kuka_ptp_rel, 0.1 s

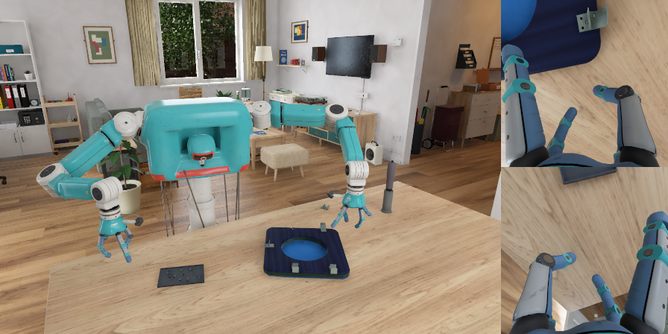R joints 27 57 -32 113 63 -97 110, 389 -341 99, 0 0 -100, 42 -91 0, 37, tips 0 -25 123, 96 0 109, 0 26 123, -94 0 111. L joints 59 80 -86 86 -85 59 -151, 432 510 75, -1 -1 -100, -98 -20 1, 38, tips 0 26 123, 96 0 109, 0 -26 123, -94 0 110. Torso joints 476. Base. Camera 1446 -210 703, -91 28 -32, 30 95 -2

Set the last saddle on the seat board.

R: PTP_REL {A1 0.23, A2 -0.23, A3 -0.15, A4 -0.20, A5 -0.05, A6 -0.11, A7 0.05}
R: GRIP(37.5)
L: PTP_REL {A1 -0.02, A2 -0.26, A3 -0.01, A4 -0.37, A5 0.06, A6 0.04, A7 -0.14}
